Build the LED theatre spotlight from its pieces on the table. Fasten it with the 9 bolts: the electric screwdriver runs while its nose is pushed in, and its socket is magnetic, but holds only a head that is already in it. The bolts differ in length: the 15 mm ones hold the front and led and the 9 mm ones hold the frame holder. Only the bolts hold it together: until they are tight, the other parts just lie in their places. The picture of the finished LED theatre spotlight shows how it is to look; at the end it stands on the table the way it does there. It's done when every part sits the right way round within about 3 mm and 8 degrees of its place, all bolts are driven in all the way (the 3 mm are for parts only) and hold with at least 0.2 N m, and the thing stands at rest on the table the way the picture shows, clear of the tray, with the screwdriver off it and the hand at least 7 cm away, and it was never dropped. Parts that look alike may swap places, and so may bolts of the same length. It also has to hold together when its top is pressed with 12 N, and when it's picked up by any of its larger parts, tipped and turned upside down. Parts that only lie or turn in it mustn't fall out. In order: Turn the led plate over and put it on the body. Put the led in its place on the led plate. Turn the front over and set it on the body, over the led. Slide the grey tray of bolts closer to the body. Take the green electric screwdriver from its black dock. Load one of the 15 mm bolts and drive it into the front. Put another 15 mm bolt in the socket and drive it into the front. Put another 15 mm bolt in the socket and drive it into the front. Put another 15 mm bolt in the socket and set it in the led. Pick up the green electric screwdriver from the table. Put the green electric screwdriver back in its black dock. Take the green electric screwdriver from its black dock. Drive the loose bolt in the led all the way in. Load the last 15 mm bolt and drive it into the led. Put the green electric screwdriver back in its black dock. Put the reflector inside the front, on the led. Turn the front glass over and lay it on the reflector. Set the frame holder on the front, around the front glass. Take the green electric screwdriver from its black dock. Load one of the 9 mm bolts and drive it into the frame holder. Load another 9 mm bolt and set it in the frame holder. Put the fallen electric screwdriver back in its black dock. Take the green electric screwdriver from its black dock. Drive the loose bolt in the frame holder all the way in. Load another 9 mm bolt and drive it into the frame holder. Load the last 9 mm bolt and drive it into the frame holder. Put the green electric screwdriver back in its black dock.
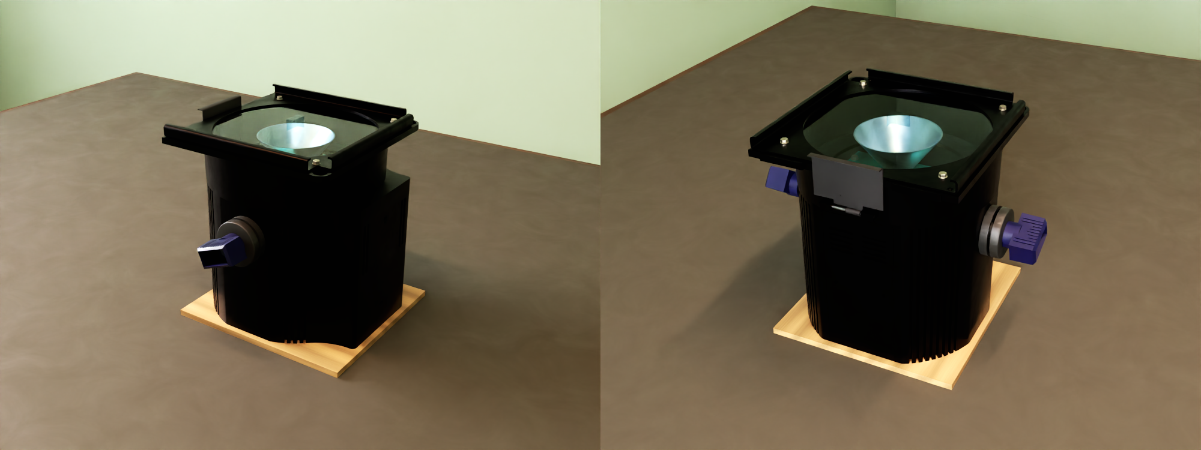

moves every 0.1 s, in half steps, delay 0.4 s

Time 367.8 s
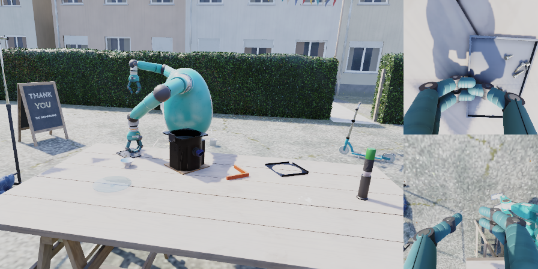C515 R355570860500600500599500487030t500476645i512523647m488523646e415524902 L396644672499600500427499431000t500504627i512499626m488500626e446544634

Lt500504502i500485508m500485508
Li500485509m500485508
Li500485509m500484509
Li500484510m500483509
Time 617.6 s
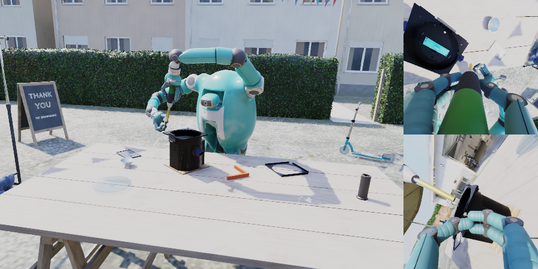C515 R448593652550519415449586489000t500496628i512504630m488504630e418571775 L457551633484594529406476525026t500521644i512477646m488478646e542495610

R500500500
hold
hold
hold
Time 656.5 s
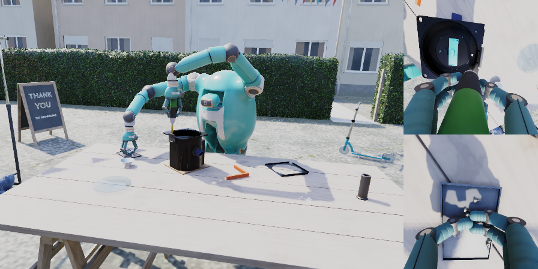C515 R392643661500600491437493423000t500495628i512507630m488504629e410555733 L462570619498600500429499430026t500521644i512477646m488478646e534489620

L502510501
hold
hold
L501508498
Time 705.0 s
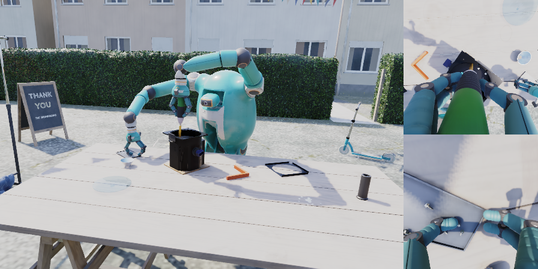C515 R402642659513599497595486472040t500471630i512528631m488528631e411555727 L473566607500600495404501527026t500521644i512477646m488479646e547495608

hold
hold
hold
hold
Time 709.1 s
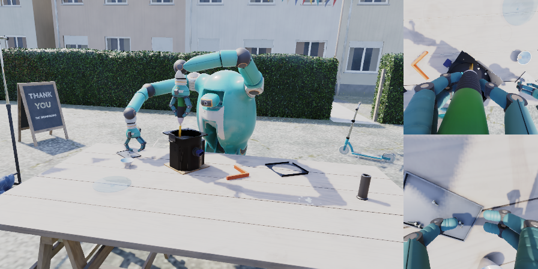C515 R402636659513599497595486472040t500471630i512528631m488528631e410552729 L473566607500600495404501527026t500521644i512477646m488479646e547495608

hold
R500498500t500502500i500498500m500498500
R493490500502506501500t500503499m500498499 L500500500
R482480497502514504500t500505498i500496499m500496499 L500494500
R463464496505526506500t500508497i500493498m500493498 L501492498
R446448497506540509500t500510496i500491497m500491497
R436438494506550512500t500510497i500492497m500491497
R433440495506550512500t500508498i500493498m500493498
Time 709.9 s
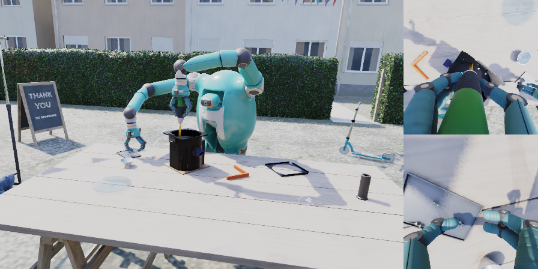C515 R402636659513599497594487470038t500472630i512527631m488527631e410551729 L473566607500600495404501527026t500521644i512477646m488479646e547495608

R446464497506540509500t500506499i500495499m500495499e504476476 L500502500
R462494498504528508500t500507498i500493498m500494498 L500504500
R481518499502514504500t500507498i500493499m500493499 L500504500
R496530502t500506498i500493499m500493499 L499504502
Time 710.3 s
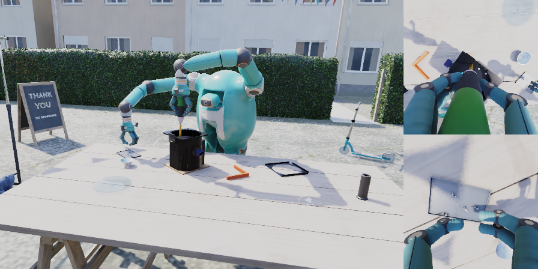C515 R391625658506600498583494445019t500482626i512518628m488518628e409546728 L474565607500600495404502527026t500521644i512477646m488479646e547494608

R500522503t500505499i500494499m500494499
R500508500t500493506i500504505m500504505 L500504500
Ri500506505
hold
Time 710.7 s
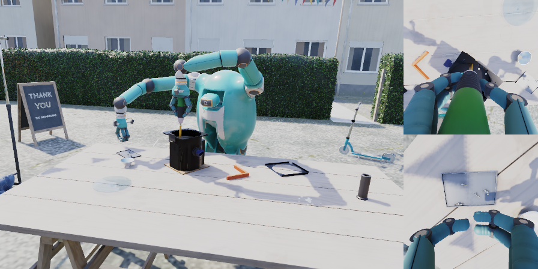C515 R382622658500600501569500428003t500491624i512511626m488511626e410544724 L474566607500600495404501527026t500521644i512477646m488479646e547495608

hold
Rm500501500 L500502500
hold
hold
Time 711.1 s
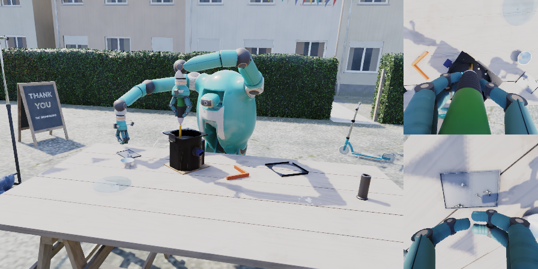C515 R382625658500600500569500428005t500489628i512511629m488511629e411545723 L473566607500600495404501527026t500521644i512477646m488479646e547495608

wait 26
L500496500
L501492498
L498492499
L497492498
hold
L500500500
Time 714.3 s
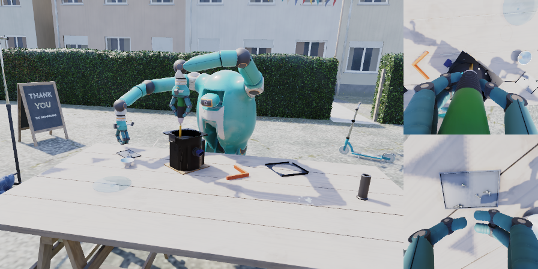C515 R382625658500600501569500428010t500486629i512513631m488513631e411545723 L474566607501600495404502527026t500521644i512477646m488479646e547495608

L499502502
L499502502
L500504500
L500506500
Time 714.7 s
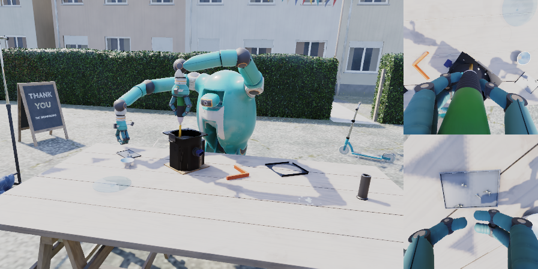C515 R382625658500600500569500428010t500486629i512513631m488513631e410545724 L473565607500600495404502527026t500521644i512477646m488479646e547495608

hold
hold
R500502500
hold
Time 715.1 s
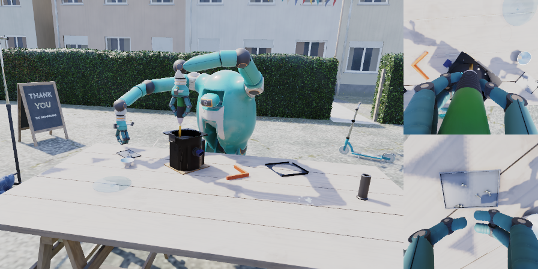C515 R382625658500600500569500428010t500486629i512513631m488513631e411545723 L473566607500600495404501527026t500521644i512477646m488479646e547495608

hold
hold
hold
hold
hold
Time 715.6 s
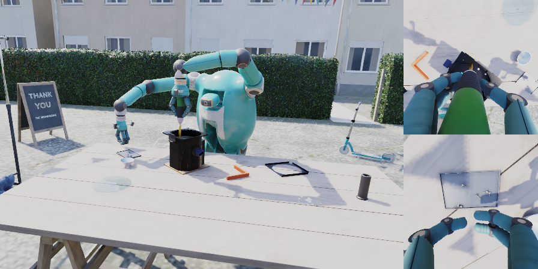C515 R382625658500600500569500428010t500486629i512513631m488513631e411545723 L473566607500600495404502527026t500521644i512477646m488479646e547495608

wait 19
L500498500
L502492501
L500492500
L500492500
hold
L501498498
L500500497
L498502499
L499506502
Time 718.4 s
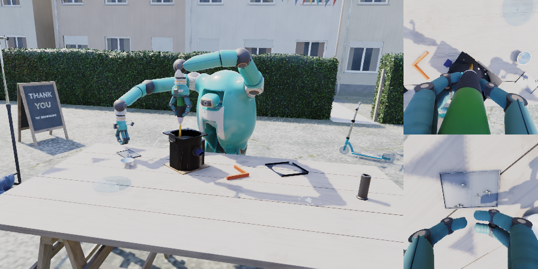C515 R382625658500600500569500428010t500486629i512513631m488513631e410545723 L473565607500600495404502527026t500521644i512477646m488479646e547495608

L500506500
L500504500
hold
hold
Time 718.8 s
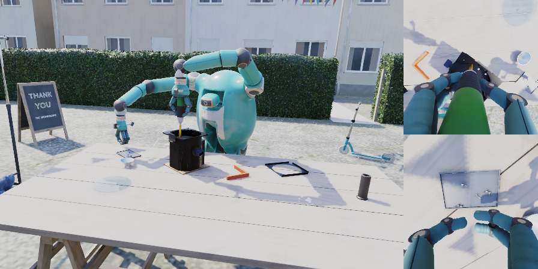C515 R382625658500600500569500428010t500486629i512513631m488513631e411545723 L473566607500600495404502527026t500521644i512477646m488479646e547495608

hold
hold
hold
hold
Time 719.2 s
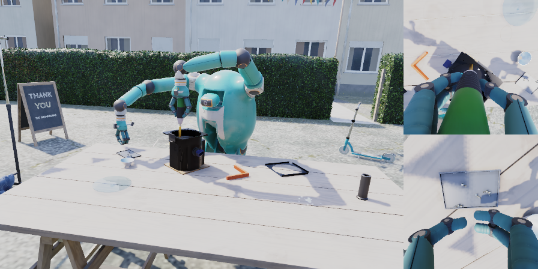C515 R382625658500600500569500428010t500486629i512513631m488513631e411545723 L473567607500600495404502527026t500521644i512477646m488479646e547495608

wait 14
Lt500480492
hold
hold
hold
hold
hold
hold
hold
hold
hold
L500502500
L500508500
L500510500
L500508500
L500508500
L501512498e497500500
L501512498
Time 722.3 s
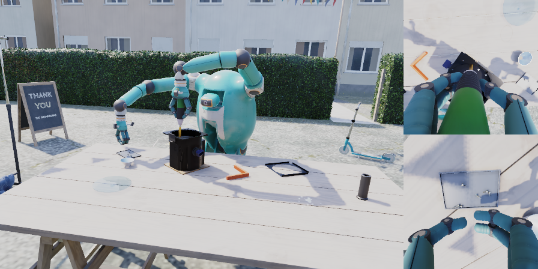C515 R382625658500600500569500428010t500486629i512513631m488513631e411545723 L473568607500600495404502527026t500521644i512477646m488479646e546496608

L502510501
hold
hold
hold
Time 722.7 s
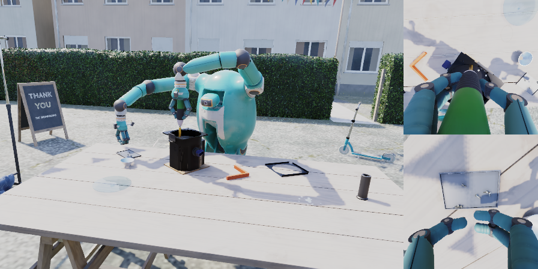C515 R382625658500600501569500428010t500486629i512513631m488513631e411545723 L473569606500600495404501527026t500521644i512477646m488479646e546496608

hold
hold
L501508498
hold
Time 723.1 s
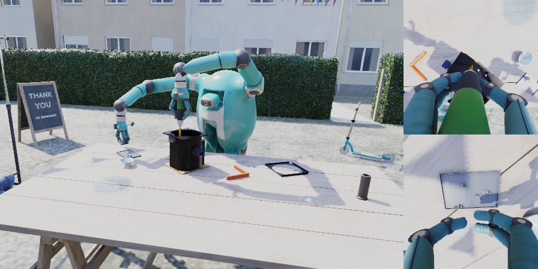C515 R382625658500600501569500428010t500486629i512513631m488513631e411546723 L473569607500600495404501527026t500521644i512477646m488479646e546496608

hold
Lm500514495
hold
hold
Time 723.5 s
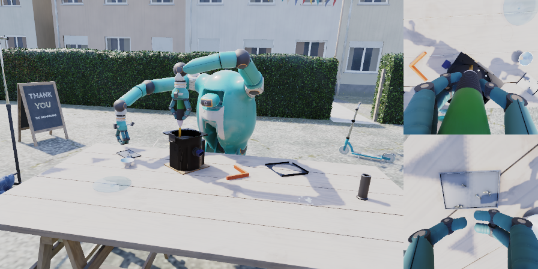C515 R382625658500600501569500428010t500486629i512513631m488513631e410545723 L473569606500600495404501527026t500521644i512477646m488479646e546496608

L503508500
hold
hold
L500508500
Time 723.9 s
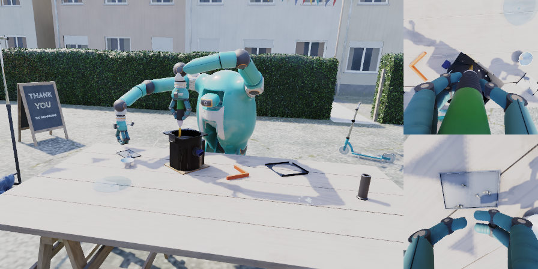C515 R382625658500600500569500428010t500486629i512513631m488513631e410545723 L473570606500600495404501527026t500521644i512477646m488479646e546496608

hold
hold
L503508500
hold
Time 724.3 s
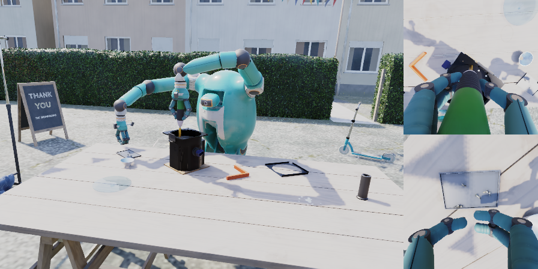C515 R382625658500600500569500428010t500486629i512513631m488513631e410545723 L473570606500600495404501527026t500521644i512477646m488479646e546496607

L503510500
hold
L502508501
hold
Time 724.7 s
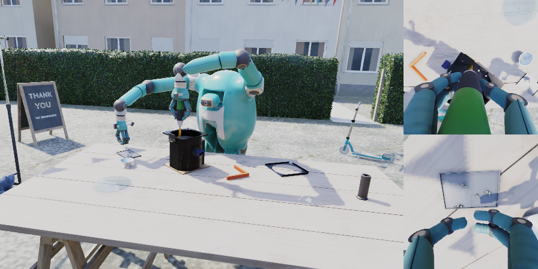C515 R382625658500600500569500428010t500486629i512513631m488513631e410545723 L473570606500600495404501527026t500521644i512477646m488479646e546496608

L500508500
hold
hold
L502510501
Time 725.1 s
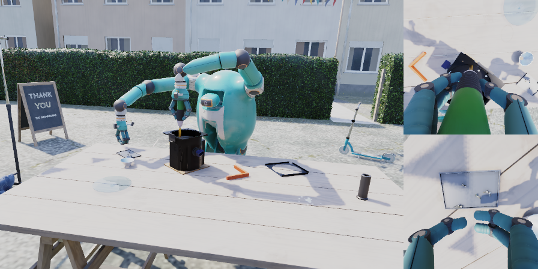C515 R382625658500600500569500428010t500486629i512513631m488513631e410545723 L473570606500600495404501527026t500521644i512477646m488479646e546496607

hold
hold
hold
hold
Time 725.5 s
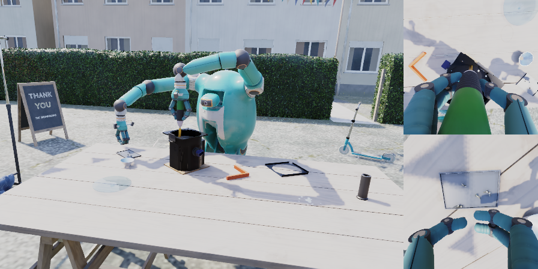C515 R382625658500600500569500428010t500486629i512513631m488513631e410545723 L473570606500600495404501527026t500521644i512477646m488479646e546496607

hold
hold
L503510500
hold
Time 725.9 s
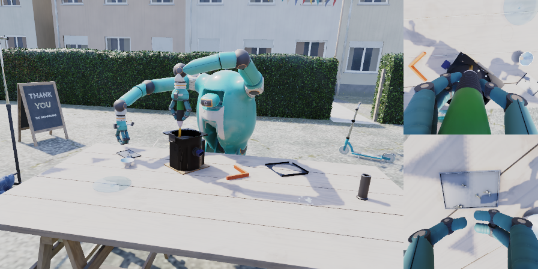C515 R382625658500600500569500428010t500486629i512513631m488513631e410545723 L473570607500600495404501527026t500521644i512477646m488479646e546496607

hold
hold
hold
hold
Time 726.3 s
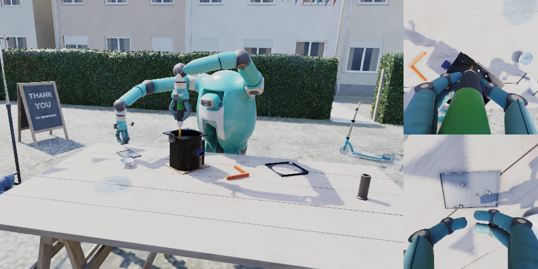C515 R382625658500600500569500428010t500486629i512513631m488513631e410545723 L473571607500600495404501527026t500521644i512477646m488479646e546496607

hold
L502510501
hold
hold
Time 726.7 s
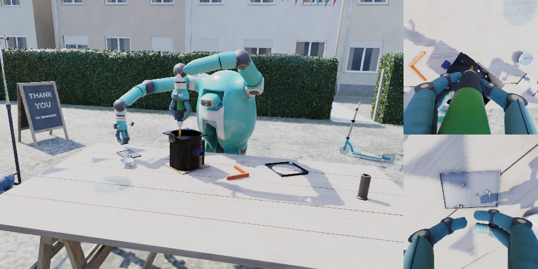C515 R382625658500600500569500428010t500486629i512513631m488513631e410545723 L473571606500600495404501526026t500521644i512477646m488479645e546496607

Li500517495
hold
L501510498m500514496
hold
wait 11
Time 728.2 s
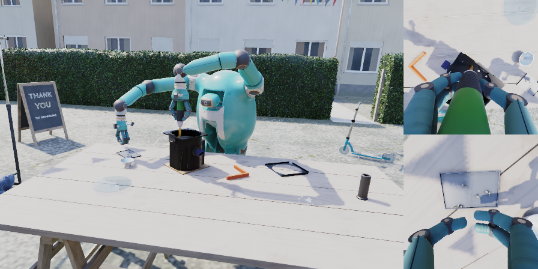C515 R382625658500600500569500428010t500486629i512513631m488513631e410545723 L473571606500600495404501527026t500521644i512477646m488479646e546497607

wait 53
Lt500480491
hold
hold
Lt500480492m500514496
Li500518494
hold
hold
hold
hold
hold
hold
hold
hold
hold
hold
hold
hold
hold
hold
hold
hold
hold
hold
hold
hold
hold
hold
hold
hold
hold
hold
hold
hold
hold
hold
hold
hold
hold
hold
hold
hold
hold
hold
hold
hold
hold
hold
hold
hold
R503504500500502500500
R522520496500512500500
R541538494500518500500
R532554496500514500500
R517560497500508500500
R506554499
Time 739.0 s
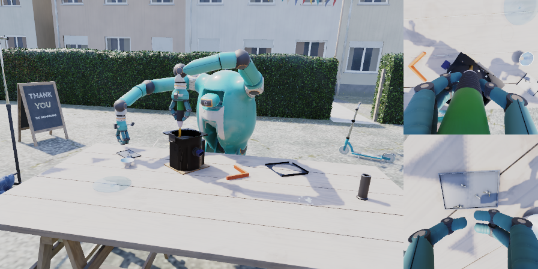C515 R383625658500600500568500427010t500486629i512513631m488513631e410545724 L473571606500600495404501527026t500521644i512477646m488479646e546497607

R500542500
R497524500
hold
hold
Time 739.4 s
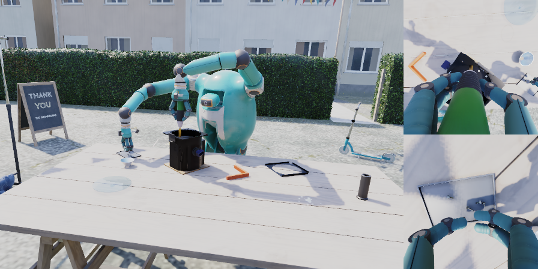C515 R389637657500600501561500421010t500486629i512513631m488513631e412551723 L473571606500600495404501527026t500521644i512477646m488479646e546497607

R500500500
hold
hold
hold
hold
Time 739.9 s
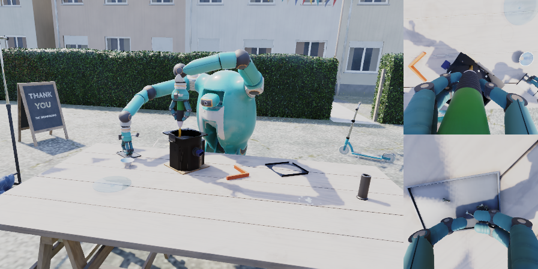C515 R389641657500600500561500421010t500486629i512513631m488513631e413554722 L473571606500600495404501527026t500521644i512477646m488479646e546497607

hold
hold
hold
hold
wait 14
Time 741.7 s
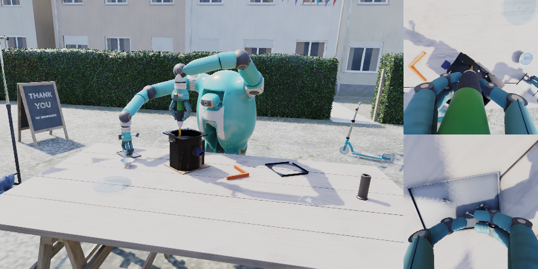C515 R389641657500600500561500421010t500486629i512513631m488513631e413554722 L473571606500600495404501527026t500521644i512477646m488479646e546497607

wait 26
R500504500
R501510498500496500500
R501512498500494500500
R500512500
R500510500
R500508500
R500506500
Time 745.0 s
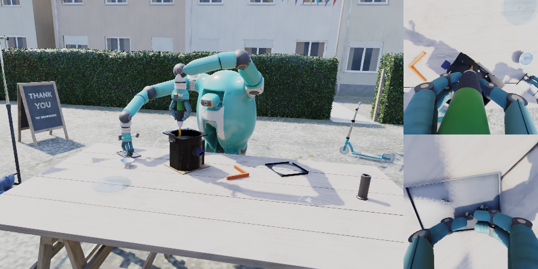C515 R389642657500600500562500422010t500486629i512513631m488513631e413555721 L473571606500600495404501527026t500521644i512477646m488479646e546497607

hold
Rt500503500i500498500m500498500
Rt500502500i500499500m500499500
R500506500t500504498i500497499m500497499
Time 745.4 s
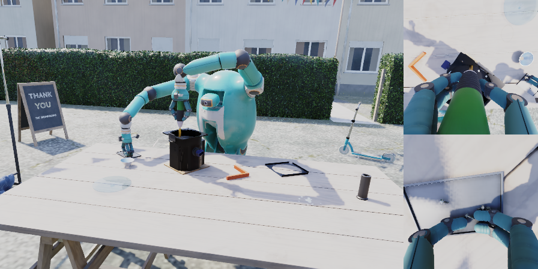C515 R389644657500600500563500422010t500486629i512513630m488513630e413556721 L473571606500600495404501527026t500521644i512477646m488479646e546497607

Rt500504498i500496499m500496499
hold
Rt500503499
Ri500498500m500498500
R500500500t500502500i500498500 L498498499500500500500
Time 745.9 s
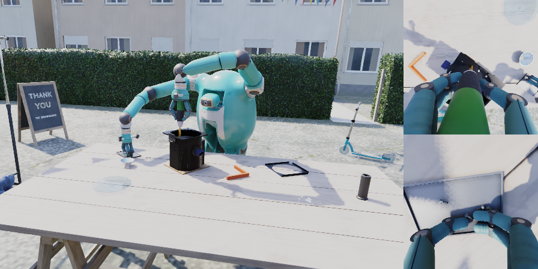C515 R389644657500600500563500422006t500488629i512512630m488512630e413556721 L473571606500600495404501527026t500521644i512477646m488479646e546497607

Rt500502500i500498500m500498500
Rt500502500i500498500
Rt500502500i500498500m500498500
Rt500501500
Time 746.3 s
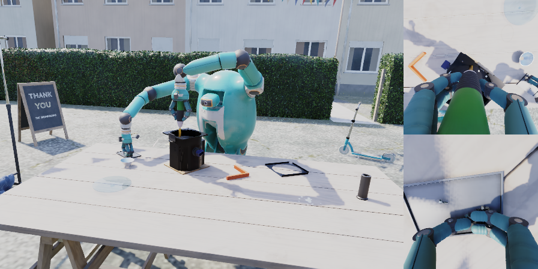C515 R389644657500600500563500422000t500492627i512508629m488508629e414556721 L473571606500600495404501527026t500521644i512477646m488479646e546497607

Rt500500501i500500501m500500501
Ri500500501m500500501
Rt500501500
Ri500499500m500499500
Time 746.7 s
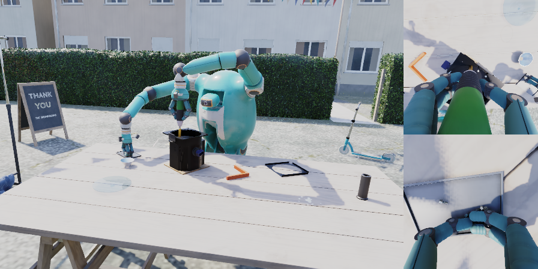C515 R389644657500600500563500422000t500494627i512506629m488506629e413556721 L473570606500600495404501527026t500521644i512477646m488479646e546496607

Rt500502499i500498499m500498499
Rt500501500i500499500m500499500
hold
Ri500499500m500499500
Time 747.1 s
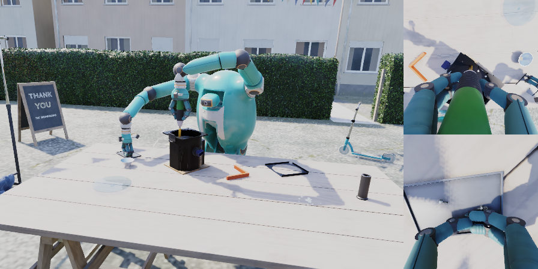C515 R389644657500600500563500422000t500494628i512506630m488506629e413556721 L473570606500600495404501527026t500521644i512477646m488479646e546496608

hold
hold
hold
hold
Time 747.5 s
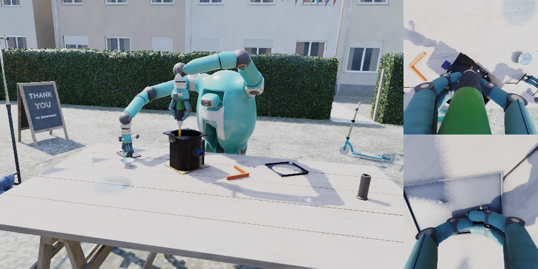C515 R389644657500600500563500422000t500494628i512505629m488505629e413556721 L473570606500600495404501527026t500521644i512477646m488479646e546496608

hold
hold
hold
hold
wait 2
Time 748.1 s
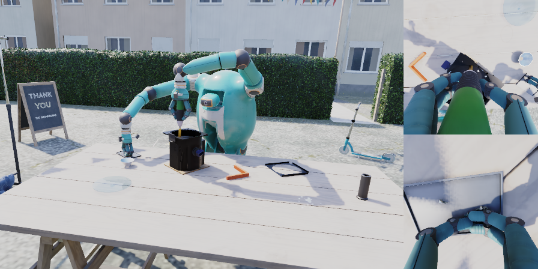C515 R389644657500600500563500422000t500494628i512505629m488505629e413556721 L473570606500600495404501527026t500521644i512477646m488479646e546496608

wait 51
R500496500
R502488501498504499500
R506472502493520495500i500499500
R512456501487538491500
R522444503479558481500
